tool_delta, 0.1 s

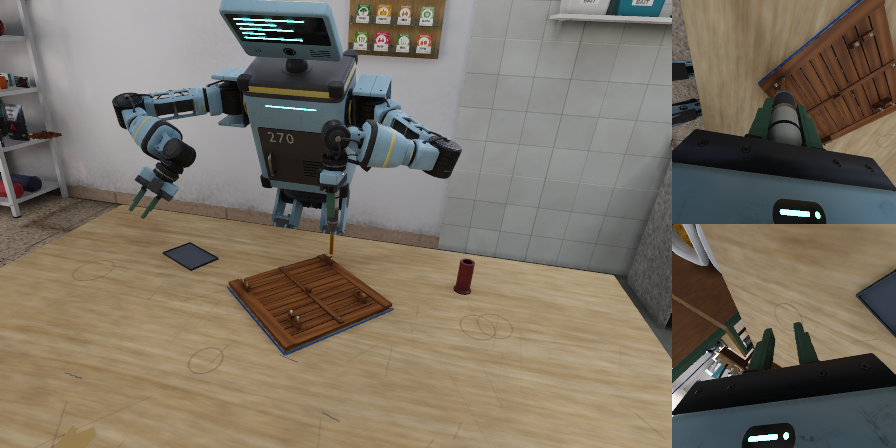R -558 511 1172, -55 77 -33, 80 59 4, 28. L 11 454 1101, 1 100 0, -25 0 -97, 31. Base. Camera 646, 2 41 91, 100 -4 0

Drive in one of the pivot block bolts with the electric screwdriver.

R500500500 L500500503500500500469
